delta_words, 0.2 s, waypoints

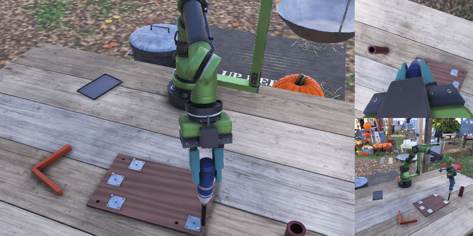R 53 528 460, 5 94 -35, -99 0 -14, 35. Camera 1502, -1 64 77, 100 1 0

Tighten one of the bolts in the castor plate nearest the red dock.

R left 1 up 1 tipaway 0 close 34
